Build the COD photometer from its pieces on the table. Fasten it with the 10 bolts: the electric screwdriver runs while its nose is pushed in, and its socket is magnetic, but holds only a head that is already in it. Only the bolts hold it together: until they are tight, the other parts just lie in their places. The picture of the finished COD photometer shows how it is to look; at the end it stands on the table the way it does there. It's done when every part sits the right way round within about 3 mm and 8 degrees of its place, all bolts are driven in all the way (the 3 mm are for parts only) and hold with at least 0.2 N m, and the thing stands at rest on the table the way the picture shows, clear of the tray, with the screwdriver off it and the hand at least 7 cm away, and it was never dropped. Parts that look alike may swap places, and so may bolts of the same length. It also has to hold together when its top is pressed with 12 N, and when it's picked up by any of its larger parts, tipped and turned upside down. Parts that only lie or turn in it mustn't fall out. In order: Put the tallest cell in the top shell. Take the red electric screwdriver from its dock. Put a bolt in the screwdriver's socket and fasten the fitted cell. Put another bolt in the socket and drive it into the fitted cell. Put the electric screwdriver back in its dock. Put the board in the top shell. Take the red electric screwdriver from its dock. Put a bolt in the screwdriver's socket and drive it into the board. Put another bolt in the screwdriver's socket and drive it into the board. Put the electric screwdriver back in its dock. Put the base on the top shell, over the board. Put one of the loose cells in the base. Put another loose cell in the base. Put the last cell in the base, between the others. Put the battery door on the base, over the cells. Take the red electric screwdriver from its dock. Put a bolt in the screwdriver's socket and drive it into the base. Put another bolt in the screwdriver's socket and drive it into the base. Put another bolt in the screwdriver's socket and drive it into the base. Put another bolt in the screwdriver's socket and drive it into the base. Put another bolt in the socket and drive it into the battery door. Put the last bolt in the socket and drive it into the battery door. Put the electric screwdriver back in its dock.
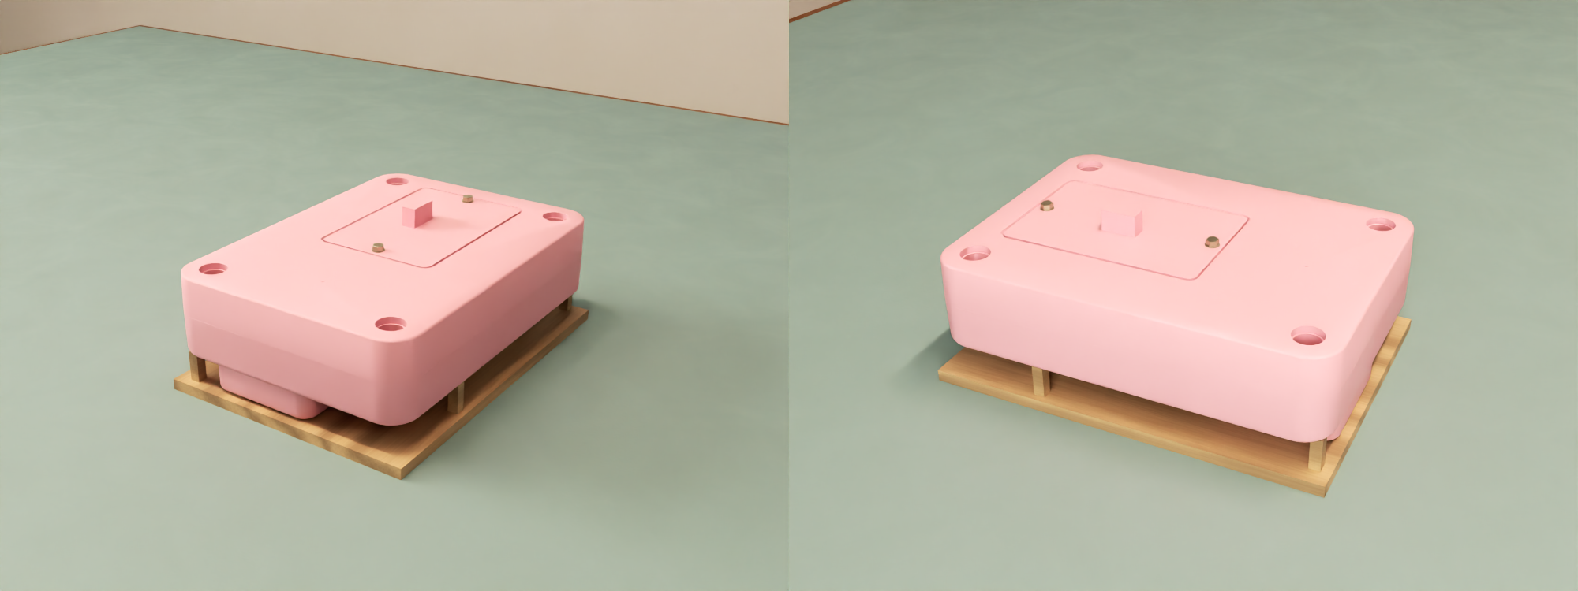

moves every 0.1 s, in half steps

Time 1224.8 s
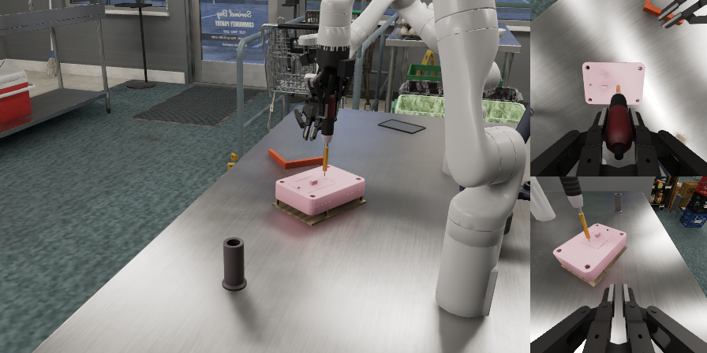C524 R531619596473555421405499532010e609529688 L538588548498600502576500565029e573480482

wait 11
L500500500
L501504498
L501508498
L502508501
hold
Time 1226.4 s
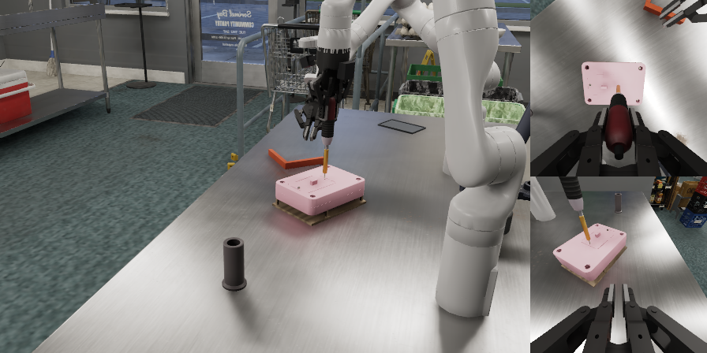C524 R531619596473555421405499532010e609529688 L538590548498600502576500565029e573480482

L500500500
hold
hold
hold
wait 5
L501500498
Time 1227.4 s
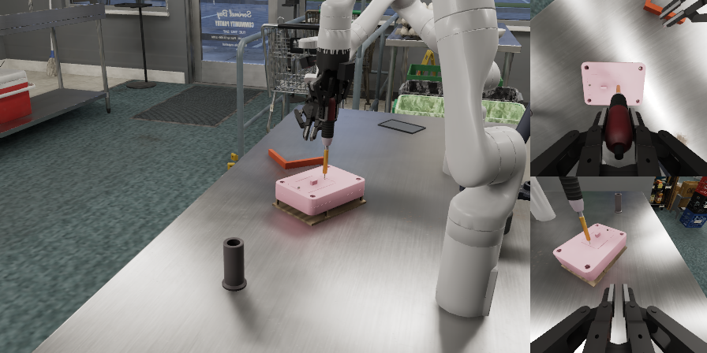C524 R531619596473555421405499531010e609529688 L538590548498600502576500565029e573480482

hold
L501502498
L500502500
L500504500
hold
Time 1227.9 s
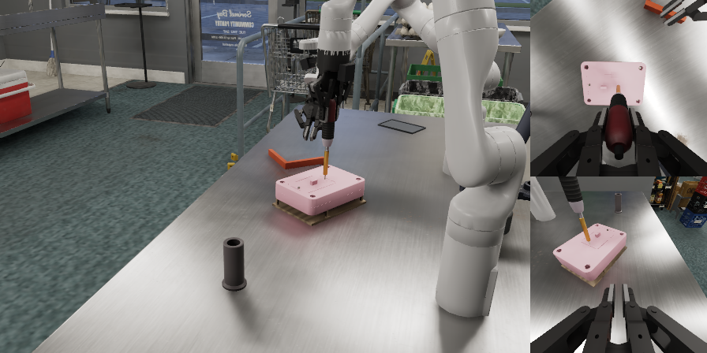C524 R531619596473555421405499532010e609529688 L538591548498600502576500565029e573480482

L500502500
L500502500
hold
L500500500
L500500500
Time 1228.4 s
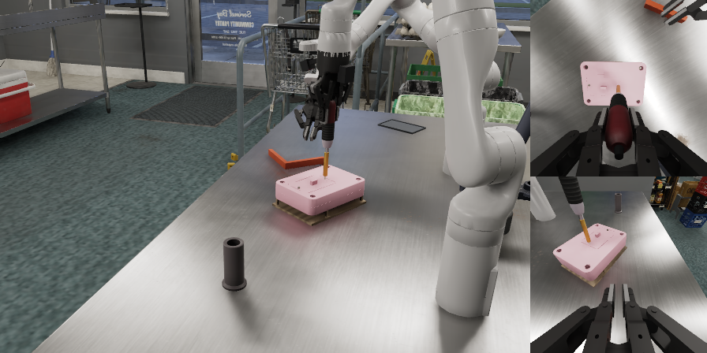C524 R531619596473555421405499532010e609529688 L538592548498600502576500565029e573481482

hold
hold
hold
hold
hold
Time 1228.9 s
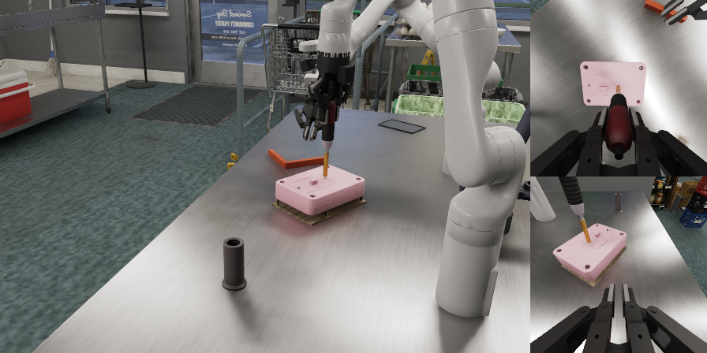C524 R531619596473555421405499532010e609529688 L538592548498600502576500565029e573481483

hold
hold
hold
hold
hold
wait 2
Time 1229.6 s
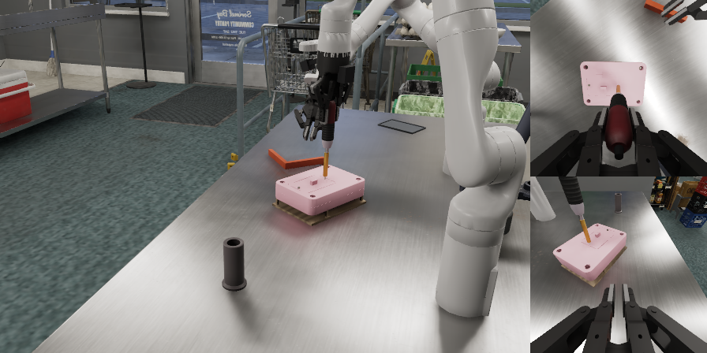C524 R531619596473555421405499532010e609529688 L538592548498600502576500565029e573481482

hold
hold
hold
hold
hold
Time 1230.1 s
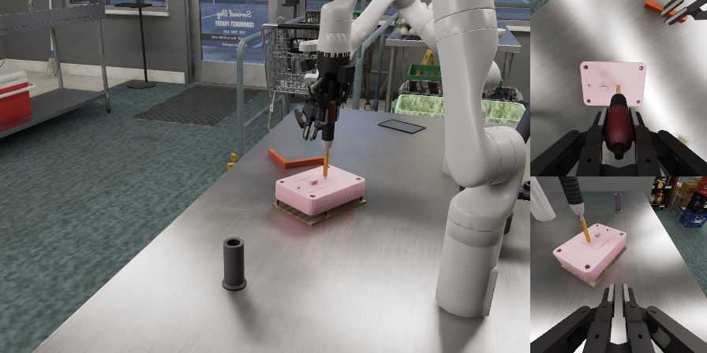C524 R531619596473555421405499532010e609529688 L538592548498600502576500565029e573481482

hold
hold
hold
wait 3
R506500489500494500500 L500500500
R513498472500486500503 L500502500
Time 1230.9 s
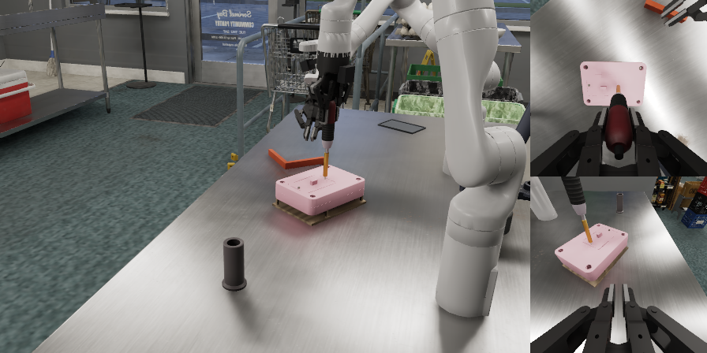C524 R531619596474555420405498530010e609529688 L538592548498600502576500565029e573481482

R523498446500474500500 L500504500
R531496427500462500500 L500504500
R536498414497454500496e416508461 L500502500
R536498411496454499500 L500502500
R530512421496464499500 L500504500
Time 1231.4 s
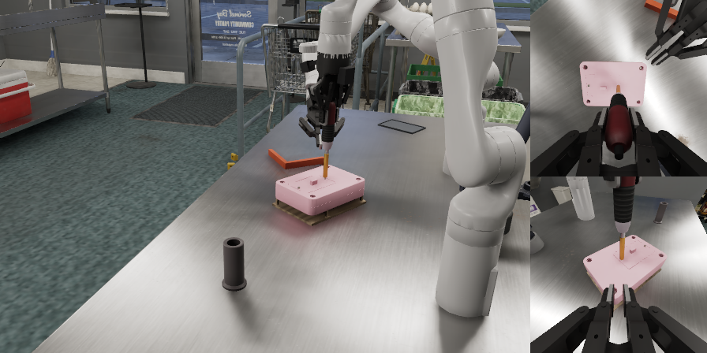C524 R540619575504553415400499494007e592530680 L538592548498600502576500565029e573481483

R518530440497480500506 L500506500
R507540459 L500508500
R505540468 L500510500
R502528481 L500512500
R502518491 L500512500
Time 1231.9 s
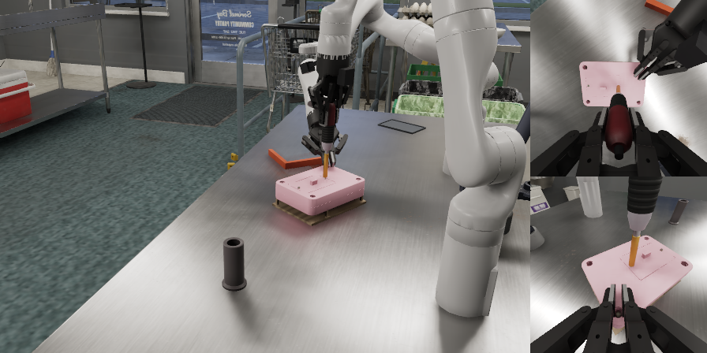C524 R542628565509552415401498489008e581539677 L538593548498600502576500565029e573481483

R498512499 L500512500
R500512500
hold
L501510498
L501512498
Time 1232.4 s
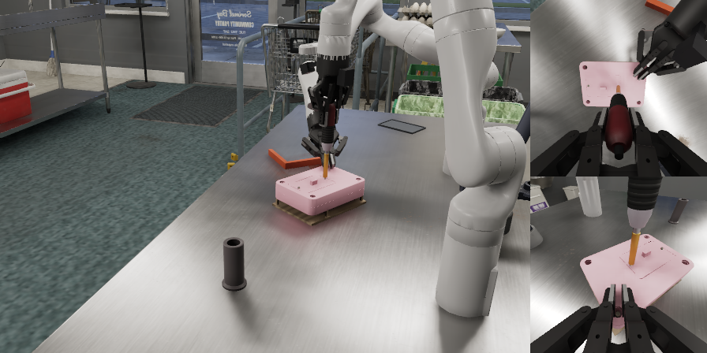C524 R542629565509552415401498489008e581540677 L538593548498600502576500565029e573481484

hold
hold
hold
hold
hold
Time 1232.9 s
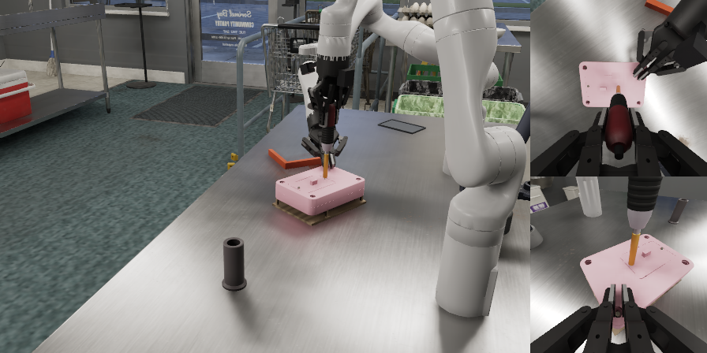C524 R542629565509552415401498489008e581540677 L538594548498600503576500565029e573481483

hold
hold
hold
hold
hold
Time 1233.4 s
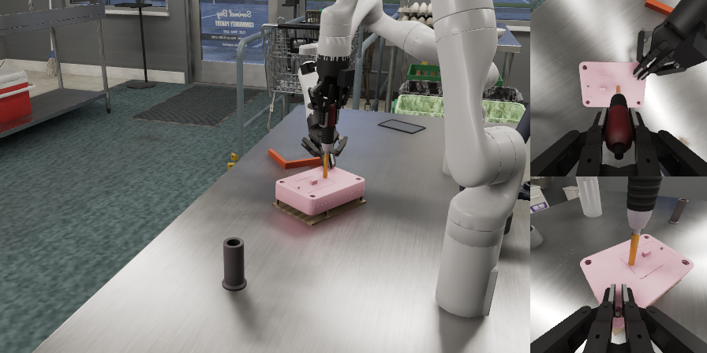C524 R542629565509552415401498489008e581540677 L538594548498600502576500565029e573481483

hold
hold
L501512498
hold
hold
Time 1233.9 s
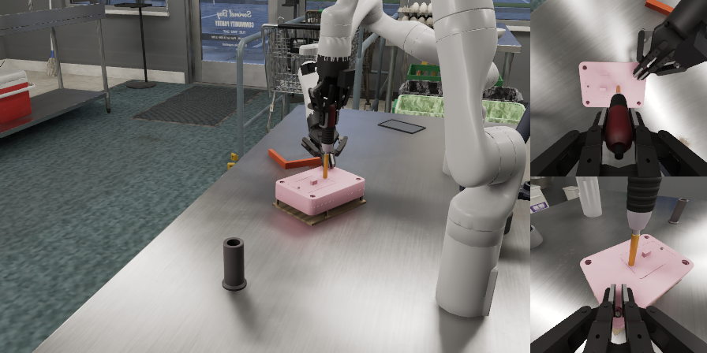C524 R542629565509552415401498489008e581540677 L538594548498600502576500565029e573481483

L500510500
L500512500
hold
hold
hold
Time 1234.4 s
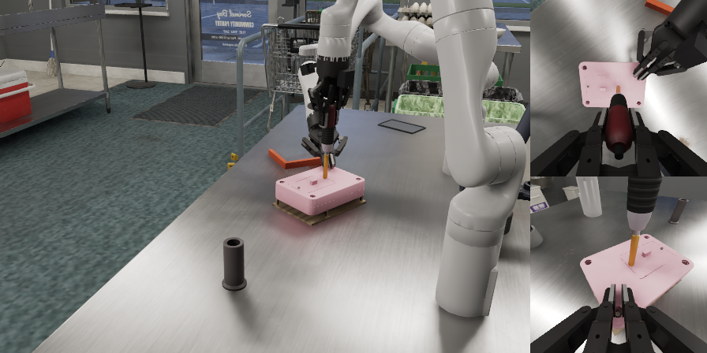C524 R542629565509552415401498489008e581540677 L538594548498600502576500565029e573481484

hold
hold
hold
L501512498
hold
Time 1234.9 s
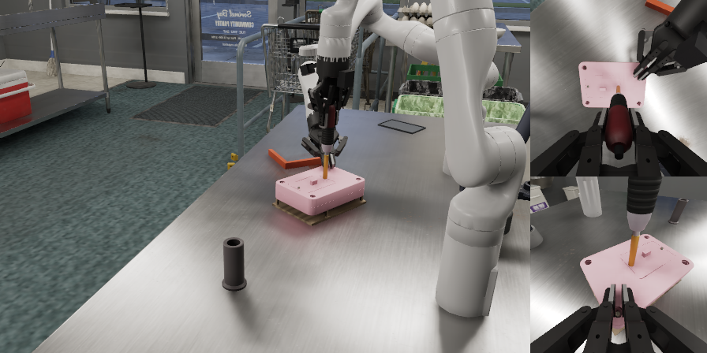C524 R542629565509552415401498489008e581540677 L538594548498600502576500565029e573481483

hold
hold
hold
hold
L501512498
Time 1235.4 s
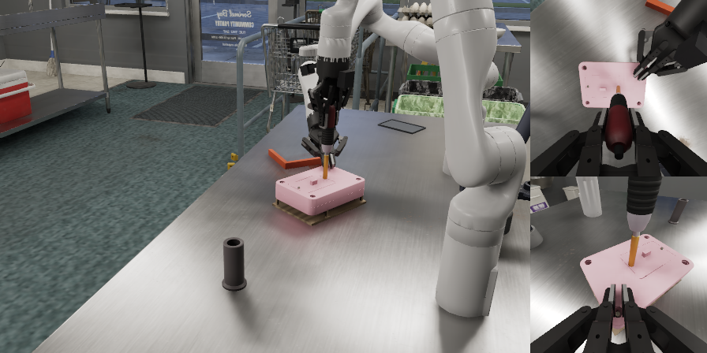C524 R542629565509552415401498489008e581540677 L538595548498600502576500565029e573481484

hold
L500512500
L501512498
hold
hold
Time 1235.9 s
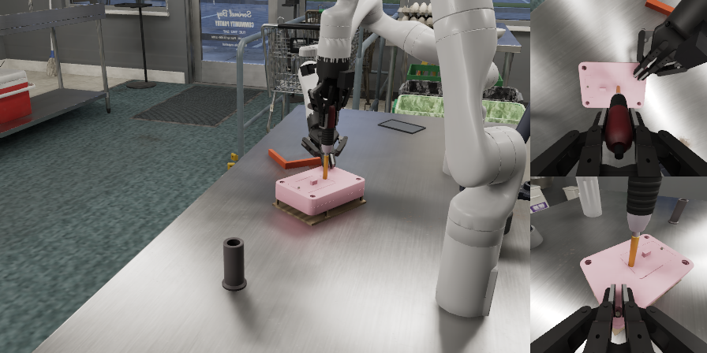C524 R542629565509552415401498489008e581540677 L538595548498600502576500565029e573481483

L501512498
hold
hold
hold
hold
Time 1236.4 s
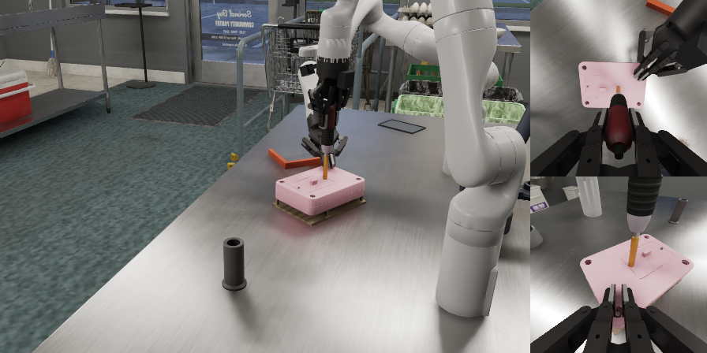C524 R542629565509552415401498489008e581540677 L538595548498600503575500566029e573481484

hold
hold
hold
hold
hold
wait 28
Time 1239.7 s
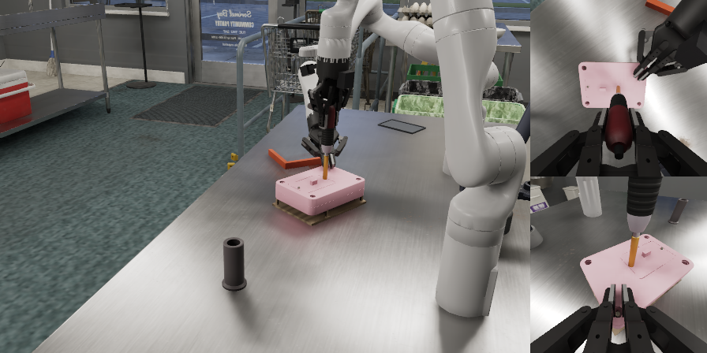C524 R542629565509552415401498489008e581540677 L538595548498600502576500565029e573481484

hold
hold
hold
hold
hold
